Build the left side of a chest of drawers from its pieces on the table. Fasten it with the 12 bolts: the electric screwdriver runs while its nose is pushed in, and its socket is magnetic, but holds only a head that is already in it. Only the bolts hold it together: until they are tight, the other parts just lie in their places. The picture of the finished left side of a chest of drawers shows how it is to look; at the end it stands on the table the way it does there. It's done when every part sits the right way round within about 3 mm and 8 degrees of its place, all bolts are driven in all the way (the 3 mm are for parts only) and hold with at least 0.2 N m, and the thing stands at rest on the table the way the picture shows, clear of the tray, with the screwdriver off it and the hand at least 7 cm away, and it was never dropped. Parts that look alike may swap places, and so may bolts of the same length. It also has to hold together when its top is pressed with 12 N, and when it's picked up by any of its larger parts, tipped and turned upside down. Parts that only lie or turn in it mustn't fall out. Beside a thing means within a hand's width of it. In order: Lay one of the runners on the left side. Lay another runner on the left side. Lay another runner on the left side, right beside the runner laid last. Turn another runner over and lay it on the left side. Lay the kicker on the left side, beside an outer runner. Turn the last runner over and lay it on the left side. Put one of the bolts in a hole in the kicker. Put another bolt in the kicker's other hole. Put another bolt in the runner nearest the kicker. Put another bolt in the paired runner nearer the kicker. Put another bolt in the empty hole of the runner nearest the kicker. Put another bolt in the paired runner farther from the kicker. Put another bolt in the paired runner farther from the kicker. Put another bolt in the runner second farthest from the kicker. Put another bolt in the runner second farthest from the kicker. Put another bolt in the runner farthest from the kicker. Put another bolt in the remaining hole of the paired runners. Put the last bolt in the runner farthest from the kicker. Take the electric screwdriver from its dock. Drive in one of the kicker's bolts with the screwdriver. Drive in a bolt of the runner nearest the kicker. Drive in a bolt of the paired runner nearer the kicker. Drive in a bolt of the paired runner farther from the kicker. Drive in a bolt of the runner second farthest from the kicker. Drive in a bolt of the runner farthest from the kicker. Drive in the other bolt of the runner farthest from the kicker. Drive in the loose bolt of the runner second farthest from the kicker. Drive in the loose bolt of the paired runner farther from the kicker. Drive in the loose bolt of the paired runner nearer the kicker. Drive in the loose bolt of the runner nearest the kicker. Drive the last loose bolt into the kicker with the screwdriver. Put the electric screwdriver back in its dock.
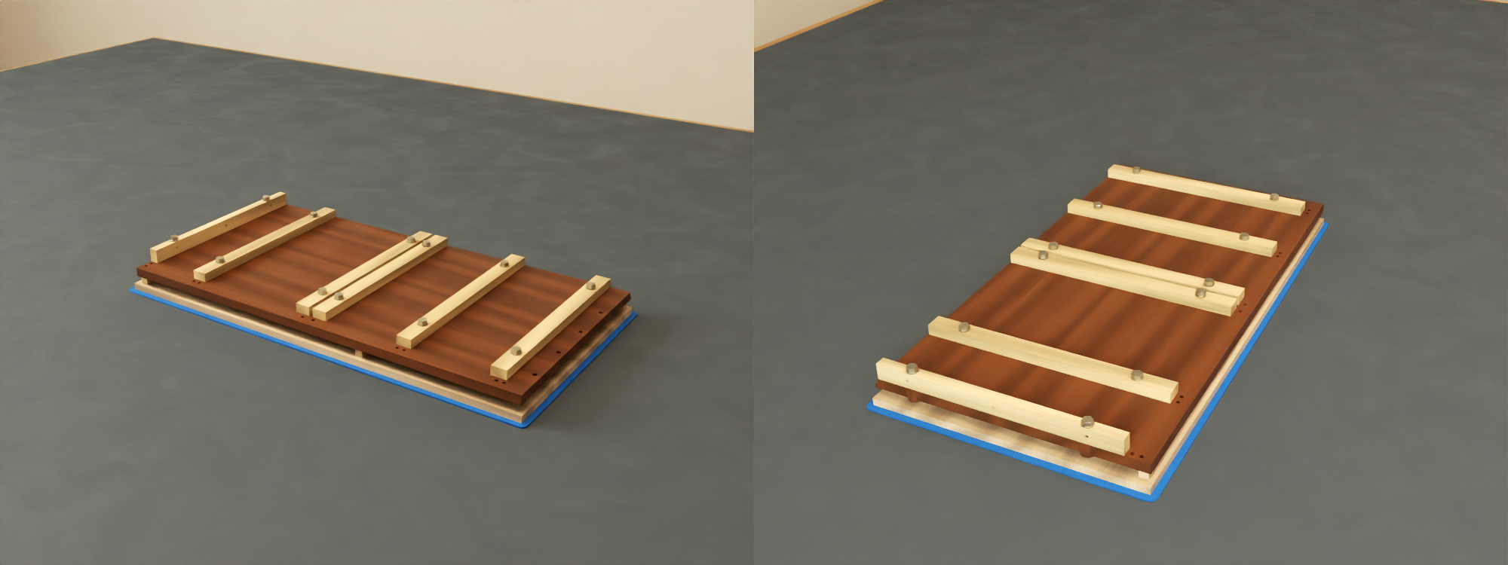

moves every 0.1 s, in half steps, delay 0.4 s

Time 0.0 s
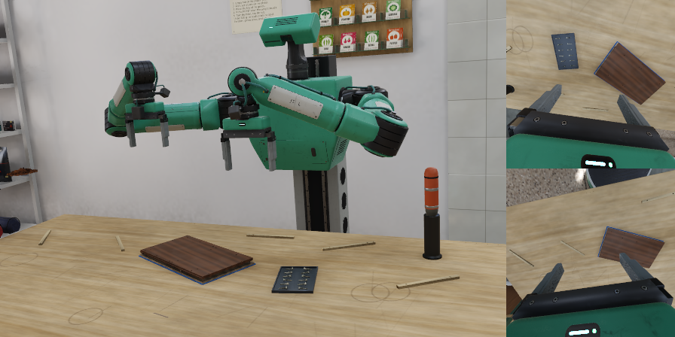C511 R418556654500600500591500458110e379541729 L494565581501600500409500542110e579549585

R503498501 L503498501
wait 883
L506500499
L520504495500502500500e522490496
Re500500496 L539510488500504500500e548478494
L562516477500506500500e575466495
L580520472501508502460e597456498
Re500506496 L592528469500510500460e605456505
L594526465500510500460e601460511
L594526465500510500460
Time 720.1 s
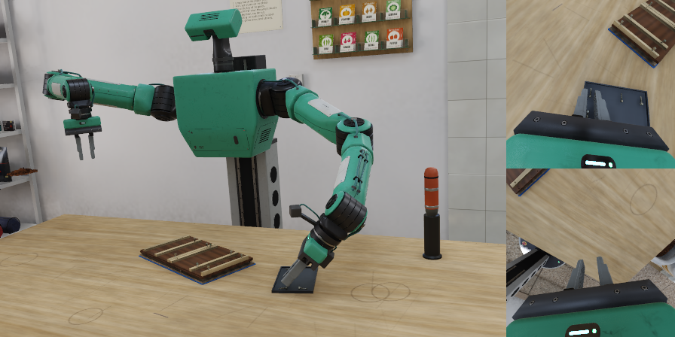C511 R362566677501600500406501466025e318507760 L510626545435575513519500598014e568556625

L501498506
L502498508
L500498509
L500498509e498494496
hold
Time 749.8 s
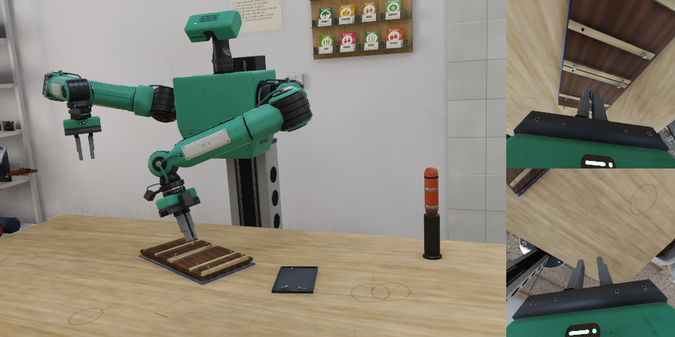C511 R362566677501600500406501466025e318508760 L451614600528594479564498576007e521532614

L463520520488508488500
L483520511493506495500
L495510504
hold
hold
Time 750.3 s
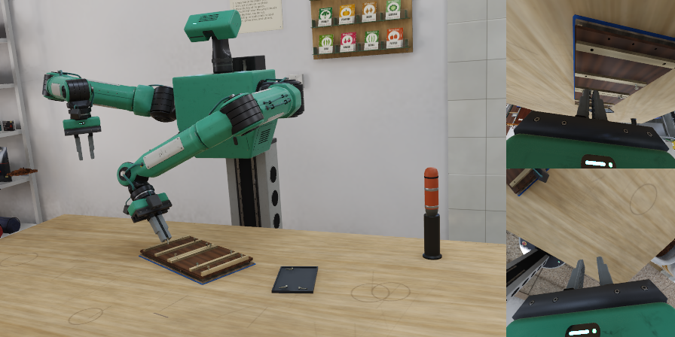C511 R362566678501600500406501466025e318508760 L431617611544577454574497567007e489534621

hold
hold
hold
hold
hold
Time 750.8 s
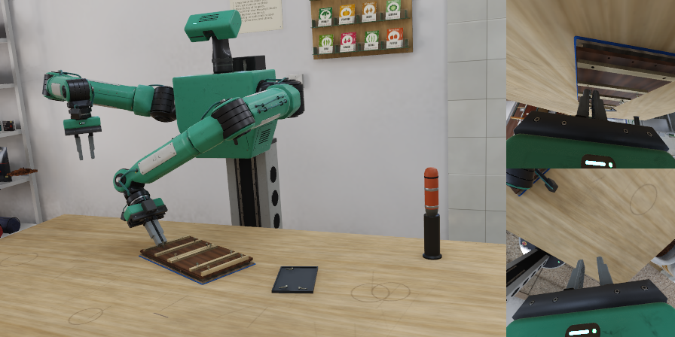C511 R362566677501600500406501466025e318508759 L428620612545574450576497565007e485536624

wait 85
L502500499
L500504496500498500500
L497508495
L497508495
L501508497
L502506499
Le493498503
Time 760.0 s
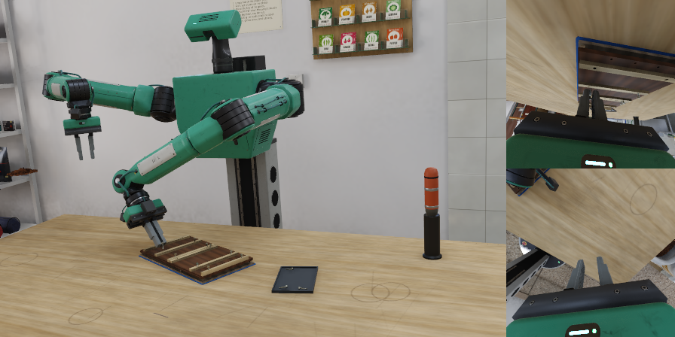C511 R362566678501600500406501466025e318508759 L428621611545574451575497566007e485537624

hold
hold
L503498501502500499500
L503498501
hold
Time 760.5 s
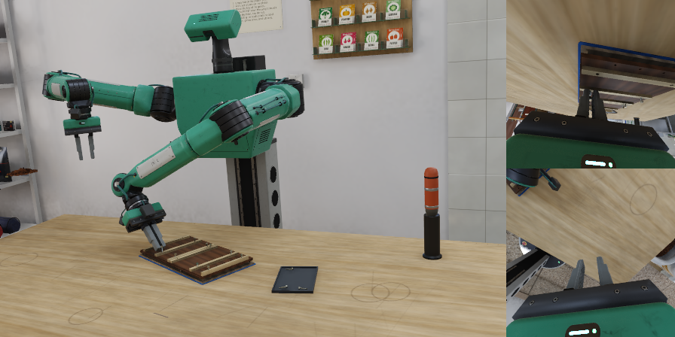C511 R362566677501600500406501466025e318508759 L427623611545574451576497565007e484538624

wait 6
L503502501
L503506501499500503500
L503506501
L503504501
L503502501
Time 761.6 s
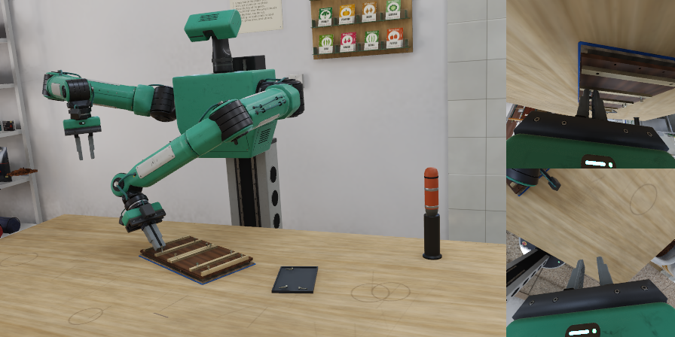C511 R362566678501600500406501466025e318508759 L427622611546575452576496565007e483538624

L501500502500500500515
L501500502498500501507
hold
L503498501500500500500
hold
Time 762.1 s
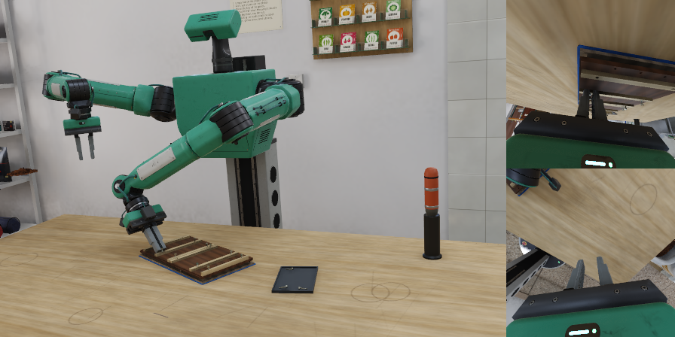C511 R362566678501600500406501466025e318508759 L427624611545575451576497565008e484539624

hold
hold
hold
hold
hold
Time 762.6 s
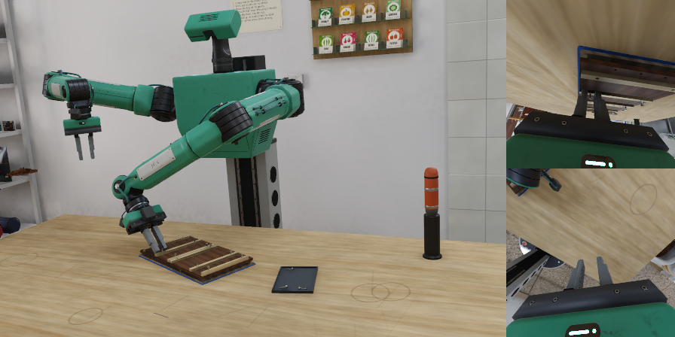C511 R362566678501600500406501466025e318508759 L427624611545575451576498566014e483539624

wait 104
L503494501
L502482504503500501500
L504470505504500503500
L529462495509494509500
L552462484516490515500
L566472477520488519500
L572482474521486521500e607486468
L575490475522484523500
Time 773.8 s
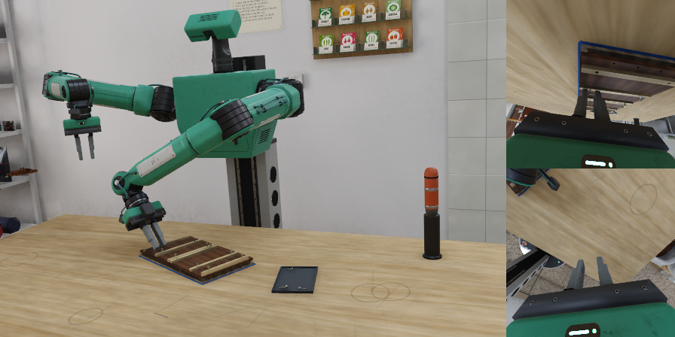C511 R362566678501600500406501466025e318508759 L427621611544576452576497565014e485537624

L573492476520484524500
L572496474520484524500
L572496474518484524500e613504499
Re500498496 L572498474519486526500
L571500472518486527500e608510512
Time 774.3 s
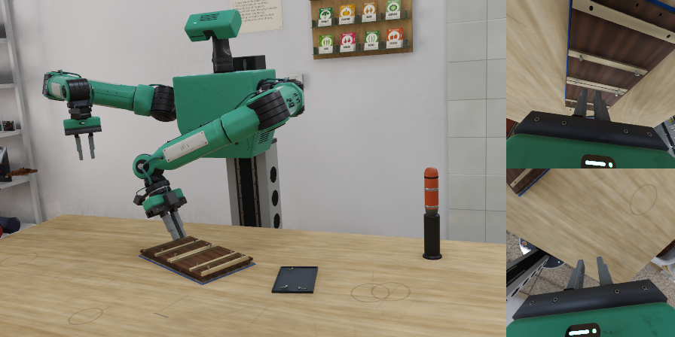C511 R362566677501600500406501466025e318508760 L444614605534590472568498574014e513532615

Re502506495 L572502474517486525500
L569496473515484526500e598510524
L568504476516484528500
L567500472514486529500
L570506475516486528500
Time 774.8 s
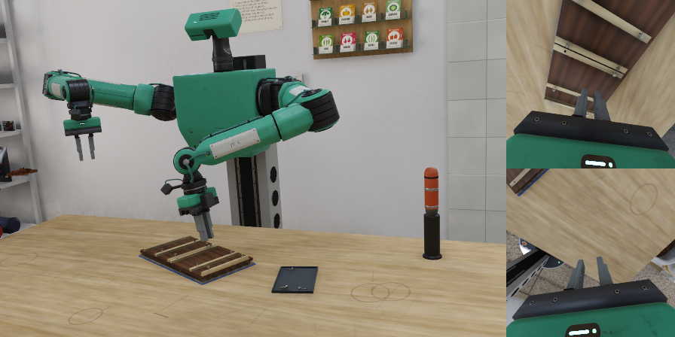C511 R362566678501600501406501466025e318507760 L464614598513599493557498582014e545534615

L569504473514486529500
L568504471511484528500
L567506472511484528500
L567508472510486531500
L566508470510486531500e548510535
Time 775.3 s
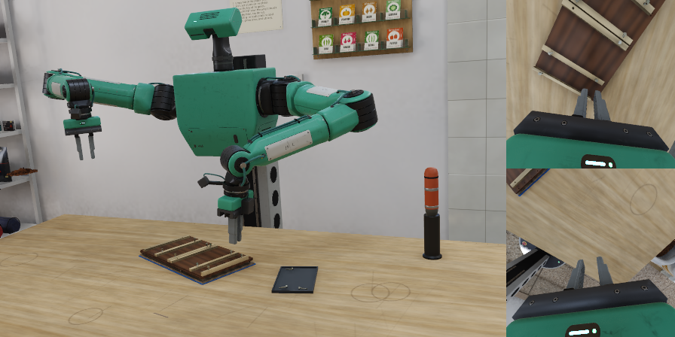C511 R362566678501600500406501466025e318507760 L480615591490599506546499589014e572538624

L566510470508486530500
L564514471508486530500
L562520472507486528500
L552526475505486524500
L532526484504490518500
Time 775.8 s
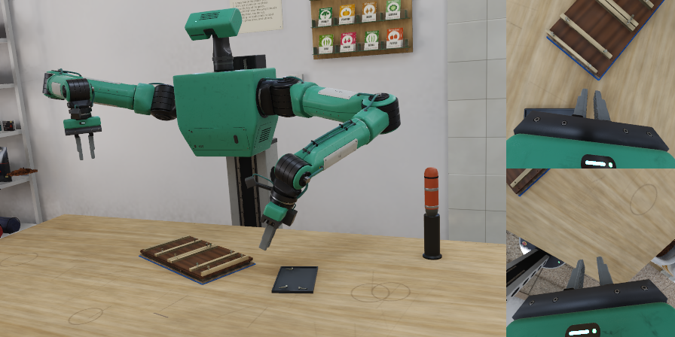C511 R362566677501600500406501466025e318507760 L501617581458590515532499595014e590542635

L514522493501496511500
L504512498
hold
hold
hold
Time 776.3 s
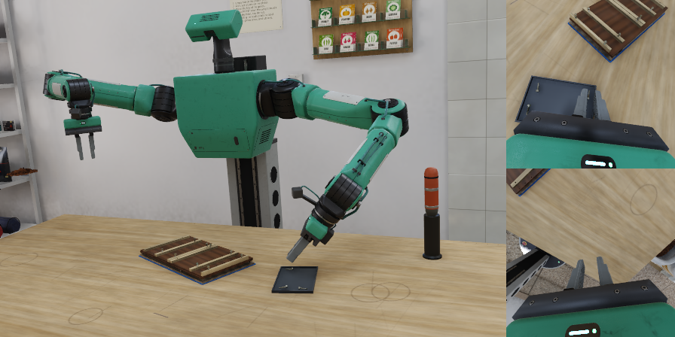C511 R363566677501600500406501466025e318508760 L516623574436576513520500598014e596547641

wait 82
L497500504
L490504503502506499500
L486506503502508499500
L489508501
L497506499499502498500
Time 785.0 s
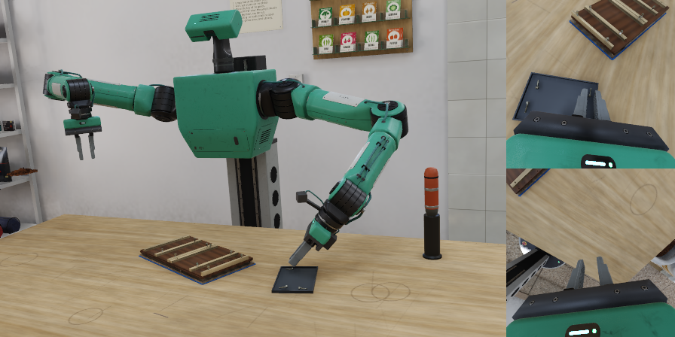C511 R362566677501600500406501466025e318508760 L516625573435575513519501598014e596548641

L499502498
L499498498
L499498498
L498498496
Le492496493
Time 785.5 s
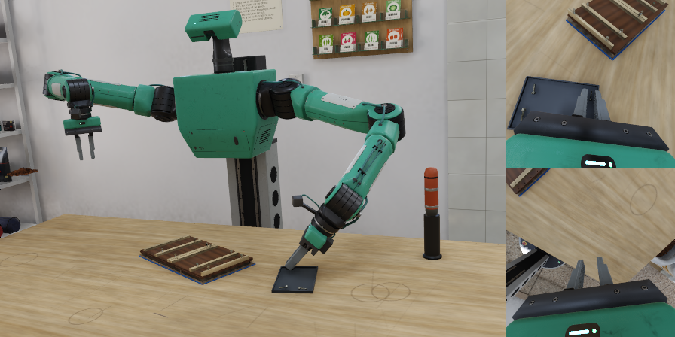C511 R362566677501600501406501466025e318508759 L514627573436575516523500597014e593550639

L499498498
hold
L499498498
hold
L501496502
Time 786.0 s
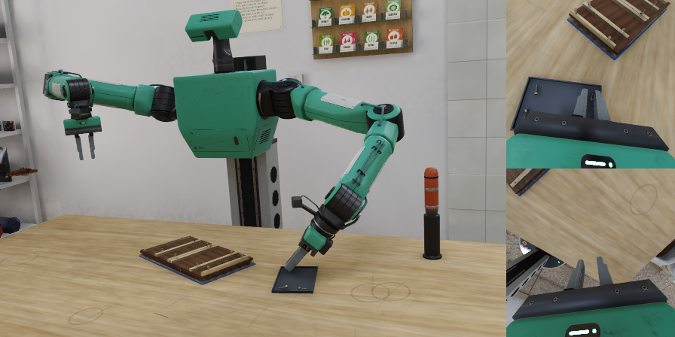C511 R362566677501600500406501466025e318508760 L514628572436575516524500597014e592550638

L503492505500502500500
L504488505500508500500
L507488505500514500500
L507490505500518500500
L506492504500516500500
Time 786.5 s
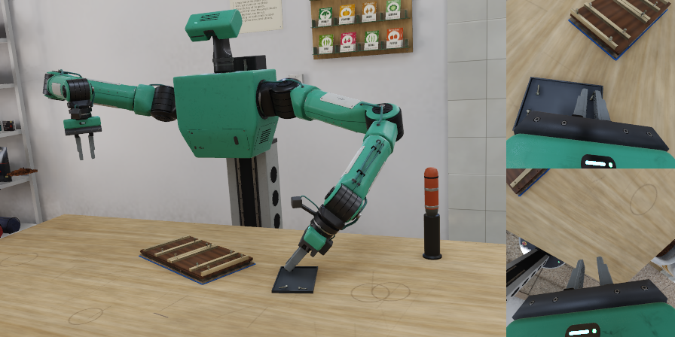C511 R362566677501600501406501466025e318507760 L513627571436575516524500597014e592549638

L505494502500510500500
hold
L501498502498502501500
L499498503
L499498503500500500500
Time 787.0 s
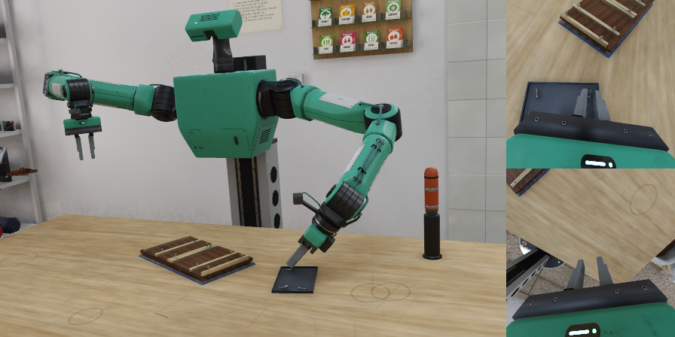C511 R362566677501600500406501466025e318507760 L515625572439575524535499594014e590550636

hold
hold
hold
hold
hold
hold
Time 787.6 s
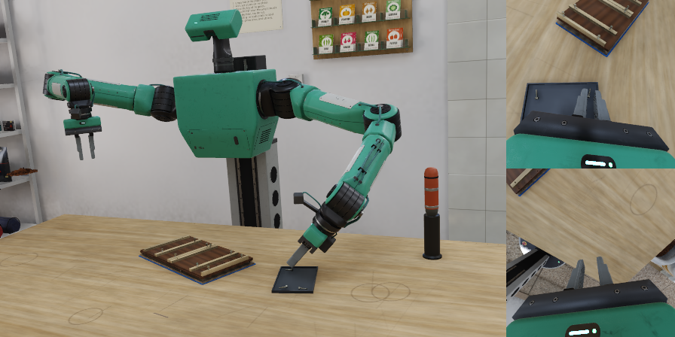C511 R362566677501600500406501466025e318507760 L516625572439575525537500593014e590550636

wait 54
L499498503500502500500
L496502502500508500500
L495504503500514500500
L493508503500518500500
L493512503500516500500
L495510503
L497506504498504501500
hold
hold
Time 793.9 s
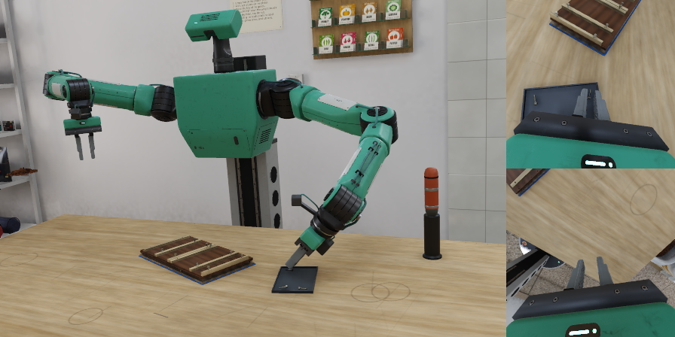C511 R362566677501600500406501466025e318507760 L514626572441575531546500589014e586551634

L501498502499498498487
hold
L499498503500500500500
hold
hold
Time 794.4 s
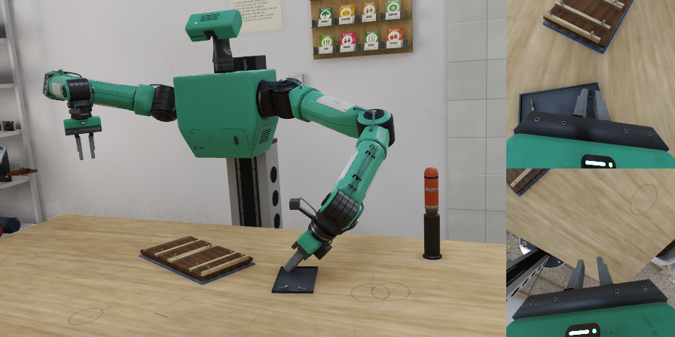C511 R362566677501600500406501466025e318507760 L514628573443575533550501587014e584553633

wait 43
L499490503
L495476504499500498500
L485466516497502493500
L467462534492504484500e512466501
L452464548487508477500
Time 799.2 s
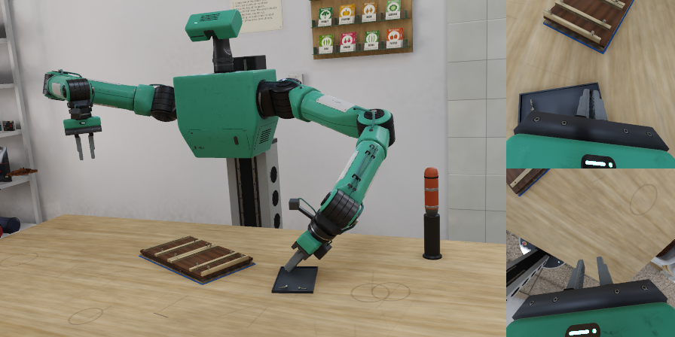C511 R362566677501600500406501466025e318507760 L514628573443575532550500587007e584553633

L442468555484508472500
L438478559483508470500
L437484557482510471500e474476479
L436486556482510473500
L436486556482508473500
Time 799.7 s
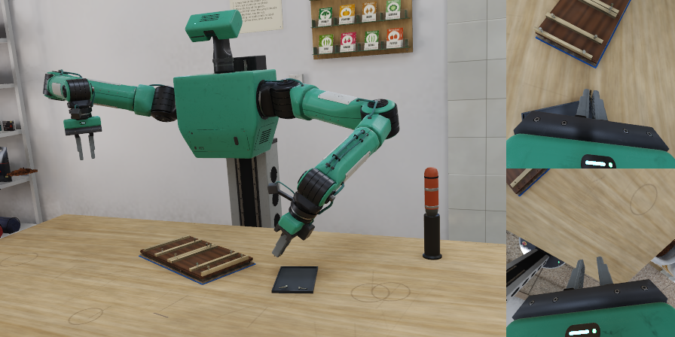C511 R362566677501600501406501466025e318508760 L507621579453583529552500585007e587546634

L437490557480508472500
L437490557480508472500e432482462
L437492557480508472500
L436494556480508472500
L436496556481508474500
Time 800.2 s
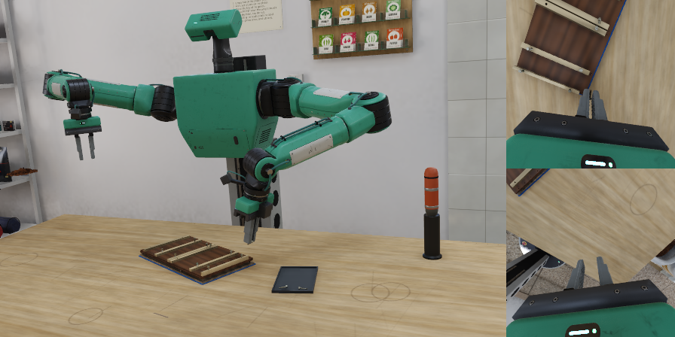C511 R362566677501600501406501466025e318507759 L488616596482597514560499580007e581540628

L438494555479508475500e388486466
Re500502496 L438494555479510475500
L438494555478510473500e371492480
Re500494496 L436496556476508474500
L437504557477508476500e360506499
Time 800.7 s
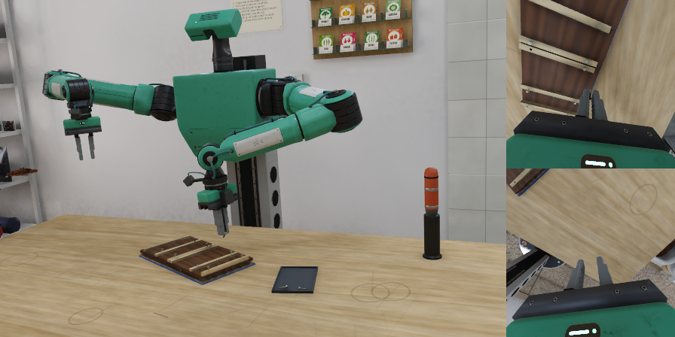C511 R362566677501600501406501466025e318507759 L470615611509599495565498576007e558536618

L436502556477508476500
L435500554475508476500
L439510554476508478500e358502533
Re500504496 L444514549477508480500e362486545
L454516538481506485500
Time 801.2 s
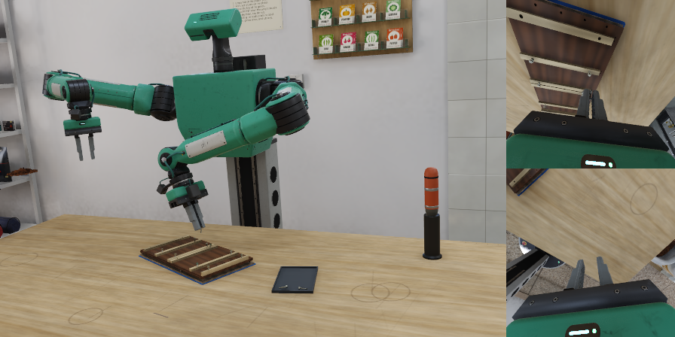C511 R362566678501600501406501466025e318507759 L454615625530592474571497571007e522535614

L472518525488504490500
L489520514
hold
L503500501500500500500
L503498501
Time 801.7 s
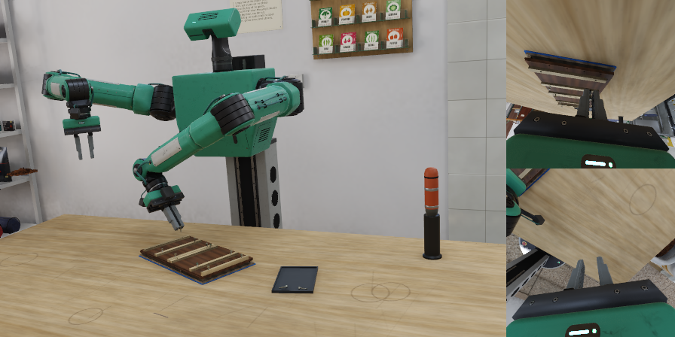C511 R362566678501600500406501466025e318507759 L436618639545575452575497566007e485534623

hold
hold
hold
hold
hold
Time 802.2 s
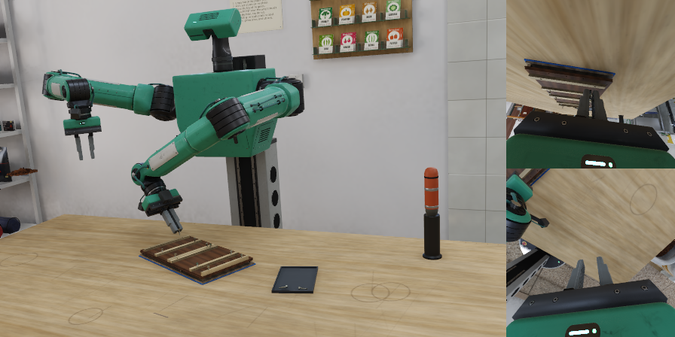C511 R362566678501600500406501466025e318507759 L435620640546574451575497566007e482536625

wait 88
L506502504
L510506506499502503500
L510508506497502504500e500500500
L509508505
L505508502
hold
L503502501501500502500
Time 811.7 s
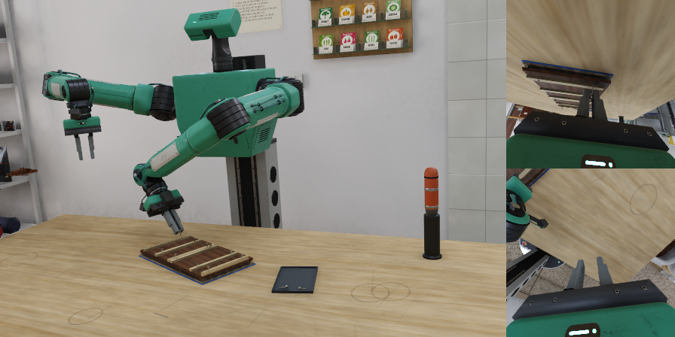C511 R362566678501600500406501466025e318507759 L437621641545574450576498565007e482536625

hold
hold
hold
hold
hold
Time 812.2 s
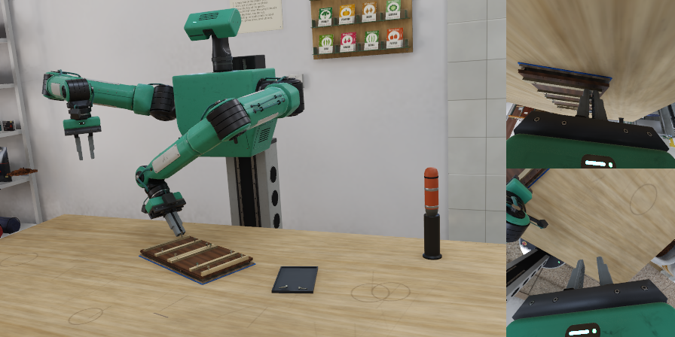C511 R362566678501600500406501466025e318507759 L437623641544574450576499565007e482537625

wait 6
L503502501
L503504501
L503504501
L502504499497500499500
hold
L503498501500500500514
L503498501501500502507
hold
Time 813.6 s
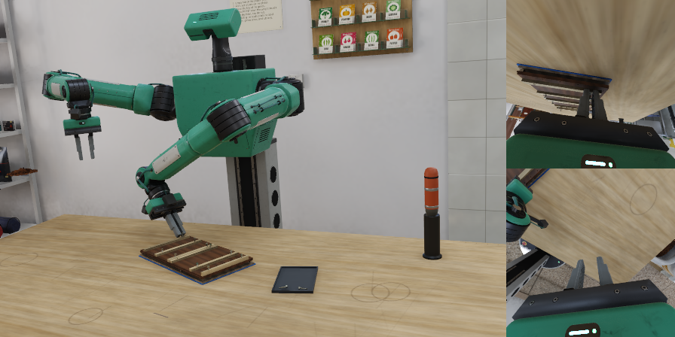C511 R362566678501600500406501466025e318507759 L437624641544575450576499565007e482538625

hold
hold
hold
hold
hold
